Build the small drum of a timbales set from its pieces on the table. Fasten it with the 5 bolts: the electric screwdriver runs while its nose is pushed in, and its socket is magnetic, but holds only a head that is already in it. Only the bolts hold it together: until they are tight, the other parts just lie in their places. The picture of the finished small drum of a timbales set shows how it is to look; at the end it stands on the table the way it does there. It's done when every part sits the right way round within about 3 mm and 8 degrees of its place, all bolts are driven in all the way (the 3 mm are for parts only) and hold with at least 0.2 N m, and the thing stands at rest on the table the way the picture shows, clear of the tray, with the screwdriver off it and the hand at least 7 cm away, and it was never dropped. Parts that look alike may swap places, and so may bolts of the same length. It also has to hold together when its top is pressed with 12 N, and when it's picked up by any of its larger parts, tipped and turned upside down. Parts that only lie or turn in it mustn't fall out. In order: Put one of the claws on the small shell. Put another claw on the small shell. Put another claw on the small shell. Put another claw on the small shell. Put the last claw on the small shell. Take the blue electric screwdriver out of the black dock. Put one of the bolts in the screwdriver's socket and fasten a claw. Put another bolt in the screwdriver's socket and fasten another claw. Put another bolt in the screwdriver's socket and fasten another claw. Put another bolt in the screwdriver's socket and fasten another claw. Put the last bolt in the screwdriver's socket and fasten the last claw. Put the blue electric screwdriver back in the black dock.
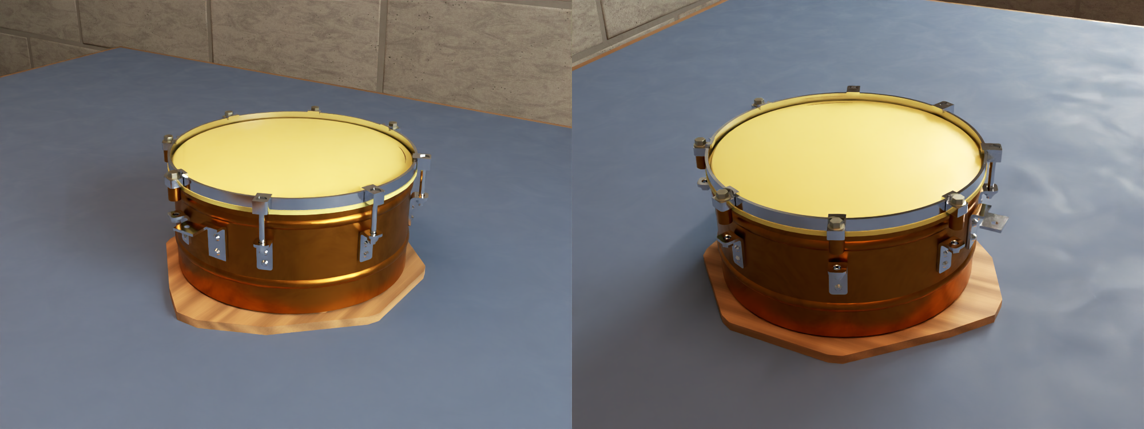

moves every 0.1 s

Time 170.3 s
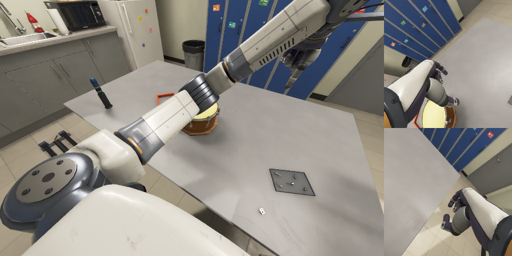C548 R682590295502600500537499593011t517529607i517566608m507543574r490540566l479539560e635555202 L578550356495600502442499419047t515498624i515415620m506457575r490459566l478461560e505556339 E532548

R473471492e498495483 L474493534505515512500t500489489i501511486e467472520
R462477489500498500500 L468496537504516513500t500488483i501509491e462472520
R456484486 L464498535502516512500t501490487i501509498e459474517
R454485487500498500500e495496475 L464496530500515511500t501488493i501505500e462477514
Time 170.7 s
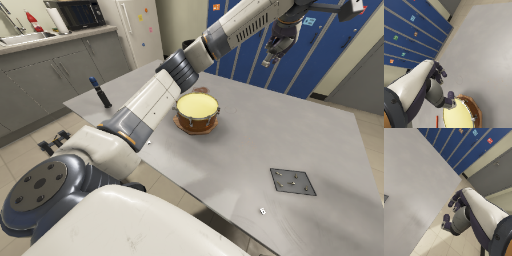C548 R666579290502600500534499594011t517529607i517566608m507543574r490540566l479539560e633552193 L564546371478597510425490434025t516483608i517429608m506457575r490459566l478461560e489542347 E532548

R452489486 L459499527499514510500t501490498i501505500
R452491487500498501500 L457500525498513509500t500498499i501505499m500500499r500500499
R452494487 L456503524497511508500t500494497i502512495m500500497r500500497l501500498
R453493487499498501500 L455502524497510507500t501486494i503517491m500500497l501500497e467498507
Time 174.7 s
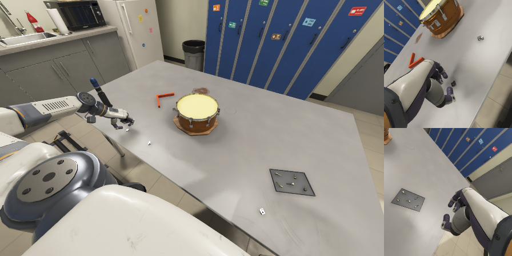C548 R628574279502600500530499595011t517529607i517566608m507543574r490540566l479539560e629551177 L407635378500600500411500454014t518474607i518432608m506457574r490460566l478461560e374553296 E532548

L500513500
L500504500
hold
hold
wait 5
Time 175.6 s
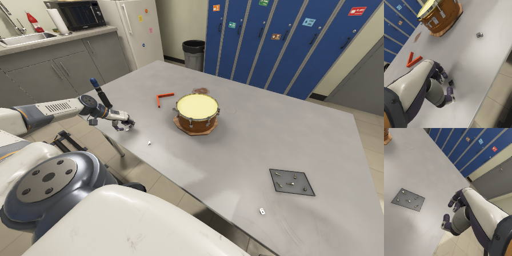C548 R628574279502600500530499595011t517529607i517566608m507543574r490540566l479539560e629551177 L407637378500600500411500454014t518474607i518432608m506457574r490460566l478461560e374554297 E532548

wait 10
L500501500
L500504501
L500506501500499501500
L500507501
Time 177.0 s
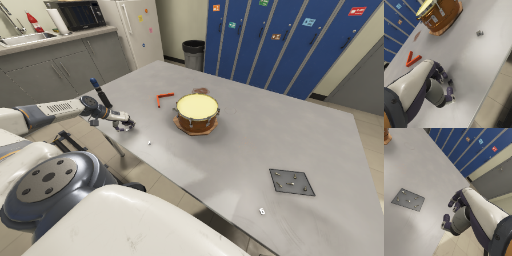C548 R628574279502600500530499595011t517529607i517566608m507543574r490540566l479539560e629551177 L407639378499600500412499453014t518474607i518432608m506457574r490460566l478461560e375554298 E532548

L500506501
hold
hold
Lt500496500i500504500
Lt500495500i500505500
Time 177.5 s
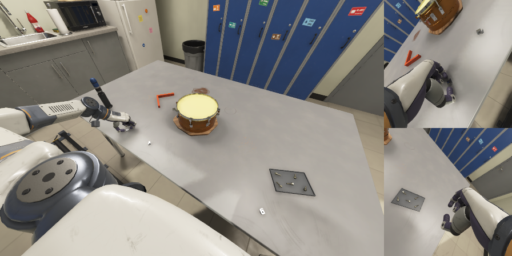C548 R628574279502600500530499595011t517529607i517566608m507543574r490540566l479539560e629551177 L407640378499600500412499453013t518473607i517433608m506457574r490460566l478461560e375554299 E532548

Li500505500
Li501505500
Lt500499500i501505500
Lt500498500i501505500
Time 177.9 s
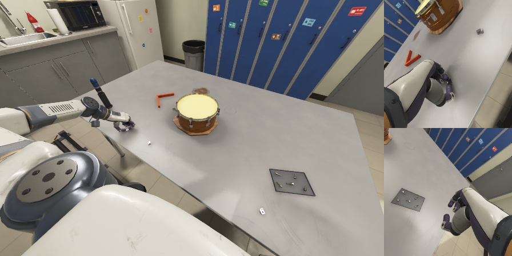C548 R628574279502600500530499595011t517529607i517566608m507543574r490540566l479539560e629551177 L407640378499600500412499453005t518469607i518440608m506457574r490460566l478461560e375554299 E532548

Lt500497500i500505500
Lt500496500i500505500
Lt500498500
Lt500499498i500502498m500500499r500500499l501500499
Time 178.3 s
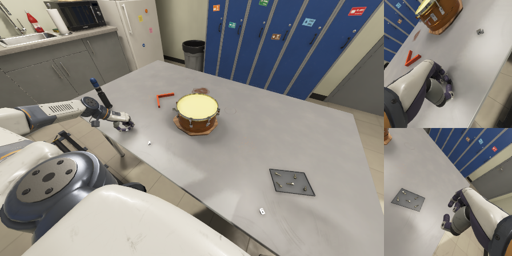C548 R628574279502600500530499595011t517529607i517566608m507543574r490540566l479539560e629551177 L407640378499600500412499453001t517466607i518443609m506457574r490460566l478461560e375554299 E532548

Lm500500498r500500497l501500497
Lm500500497
Lt500498500i500504499m500500497r500500497l500500497
Lt500498500i501504499m500500497r500499498l500499498
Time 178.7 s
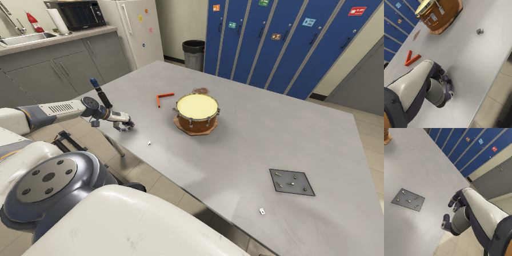C548 R628574279502600500530499595011t517529607i517566608m507543574r490540566l479539560e629551177 L407640378499600500412499453001t518466606i518443608m506457571r490460563l479461557e375554299 E532548

Lm500499498r500499498
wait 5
Lm500500499
hold
hold
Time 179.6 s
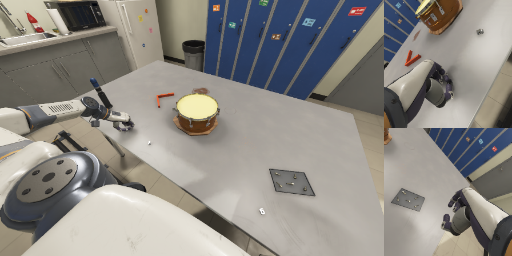C548 R628574279502600500530499595011t517529607i517566608m507543574r490540566l479539560e629551177 L407640378499600500412499453001t518466606i519444609m506456568r490459561l479460555e375554299 E532548

hold
Li500504498
hold
hold
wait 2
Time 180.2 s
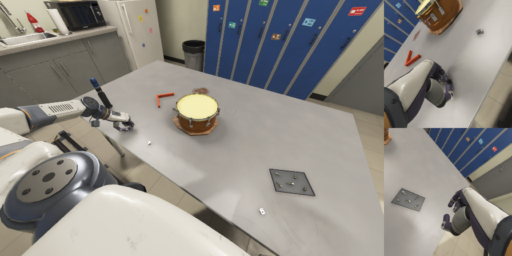C548 R628574279502600500530499595011t517529607i517566608m507543574r490540566l479539560e629551177 L407640378499600500412499453001t517466606i518444609m506456568r490459561l479460555e375554299 E532548

L500499500
L500493500
L502485501
L510476504500497499500
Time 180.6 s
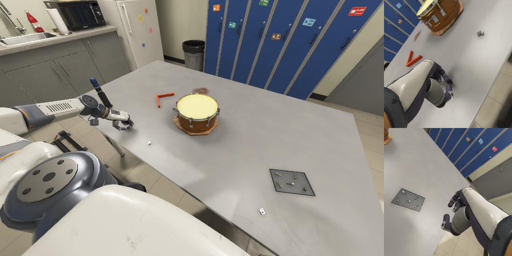C548 R628574279502600500530499595011t517529607i517566608m507543574r490540566l479539560e629551177 L407637378499600500412499453001t518467607i518444609m506456568r490459561l479460555e375553297 E532548

L520471509500492500500
L530471513500488500500
L538474515500486500500
L541477517500486500500
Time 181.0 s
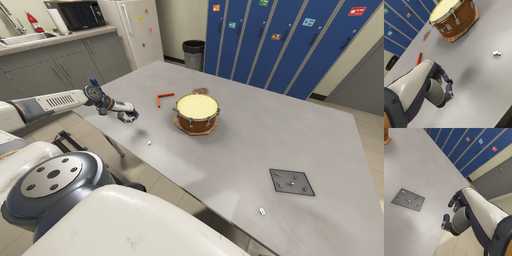C548 R628574279502600500530499595011t517529607i517566608m507543574r490540566l479539560e629551177 L418625383499600500420499440001t518467607i518444609m506456568r490459561l479460555e375550298 E532548

L542480518500485500500
L543482519500485499500
L544483519500486499500
L544483519500486500500
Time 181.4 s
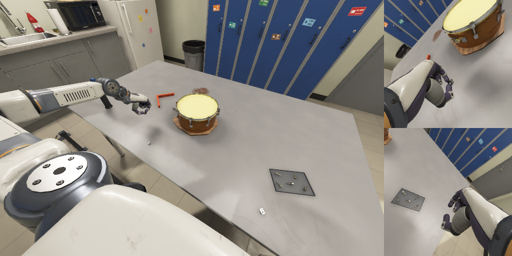C548 R628574279502600500530499595011t517529607i517566608m507543574r490540566l479539560e629551177 L437617391500600499434499425001t518467607i519444609m506456568r490459561l479460555e378550306 E532548

L544484519500486500500
L543484520500486500500
L543485520500485500500
L544486520500485500500
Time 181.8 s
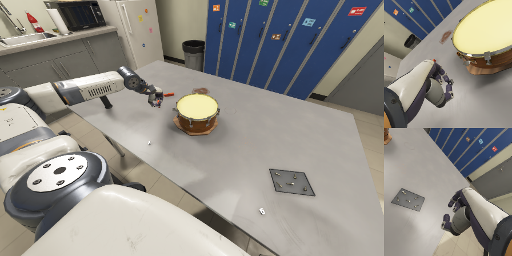C548 R628574279502600500530499595011t517529607i517566608m507543574r490540566l479539560e629551177 L455610400500600499451499413001t518467607i519444608m506456568r490459561l479460555e386554320 E532548

L544488519501486500500
L540491517501487500500e530505532
L533495515500489500500
L523501510500493500500
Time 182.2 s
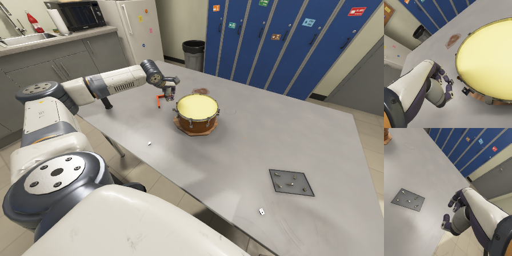C548 R628575279502600500530499595011t517529607i517566608m507543574r490540566l479539560e628551177 L472607407500600499469499405001t518467607i519444608m506456568r490459561l479460555e398558333 E532548

L513507504
L505508501
L500506500
L499504500
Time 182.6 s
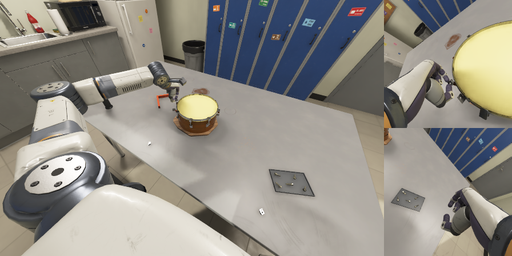C548 R628575279502600500530499595011t517529607i517566608m507543574r490540566l479539560e629551177 L476610408500600499471499404001t518467607i519444608m506456568r490459561l479460555e401559336 E532548

L499503500
hold
hold
hold
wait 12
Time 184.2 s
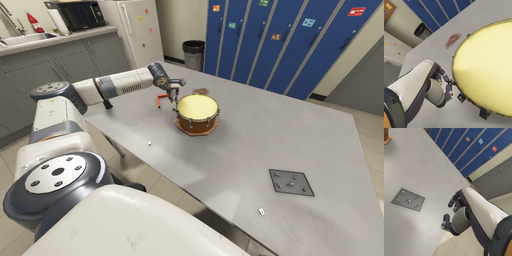C548 R628575279502600500530499595011t517529607i517566608m507543574r490540566l479539560e629551177 L475610408500600499471499404001t518467607i519444608m506456568r490459561l479460555e401559335 E532548

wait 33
L501499500500502500500
L503499501500507500500
L503499502500509500500
L503501500500506500500
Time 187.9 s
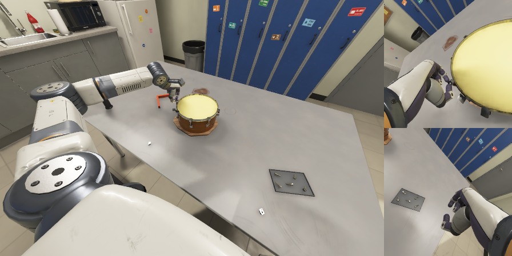C548 R628575279502600500530499595011t517529607i517566608m507543574r490540566l479539560e629551177 L476610409500600499463499407001t518467607i519444608m506456568r490459561l479460555e401559336 E532548

L502503499
L502503499
L502502500
hold
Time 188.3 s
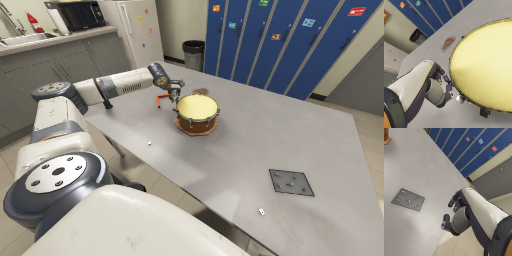C548 R628575279502600500530499595011t517529607i517566608m507543574r490540566l479539560e629551177 L477611408500600500462499408001t518467607i519444608m506456568r490459561l479460555e402559336 E532548

L501501500
L500502500
L500503500
L500505500
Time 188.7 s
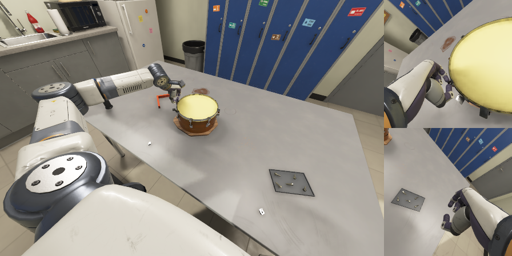C548 R628575279502600500530499595011t517529607i517566608m507543574r490540566l479539560e629551177 L477612408500600500462499408001t517466607i519444609m506456568r490459561l479460555e402560336 E532548

L501505500
L500504500
hold
hold
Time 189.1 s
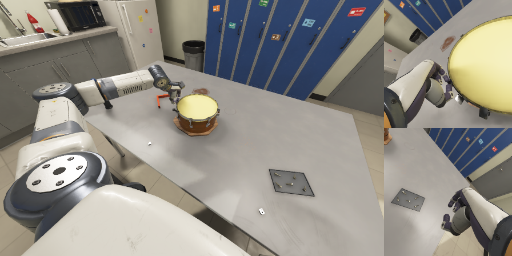C548 R628575279502600500530499595011t517529607i517566608m507543574r490540566l479539560e629551177 L477613409500600500462500408001t517466607i519444608m506456568r490459561l479460555e402560336 E532548

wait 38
Li501503498
hold
hold
Lt501498499
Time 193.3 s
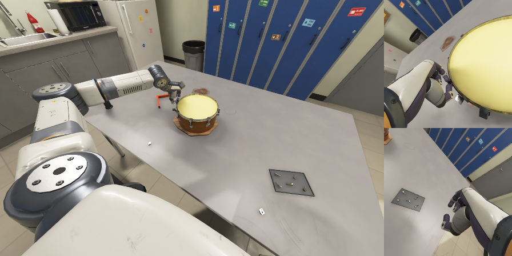C548 R628575279502600500530499595011t517529607i517566608m507543574r490540566l479539560e629551177 L477613409500600500462500408001t518466607i519444608m506456568r490459561l479460555e402560336 E532548

hold
hold
Li500503499
hold
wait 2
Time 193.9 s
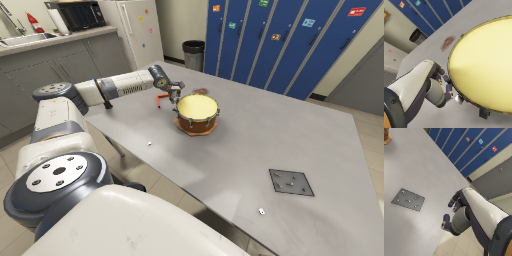C548 R628575279502600500530499595011t517529607i517566608m507543574r490540566l479539560e629551177 L477613409500600500462500408001t518466607i519444608m506456568r490459561l479460555e402560336 E532548

hold
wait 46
Lt500497498
hold
hold
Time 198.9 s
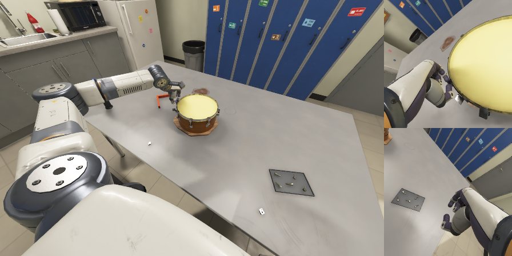C548 R628575279502600500530499595011t517529607i517566608m507543574r490540566l479539560e629551177 L477613409500600500462500408001t517466607i519444608m506456568r490459561l479460555e402560336 E532548

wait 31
Lt501498499
Lt500499499i500501499
Lt500501500i500499500
Lt500503500i500497500
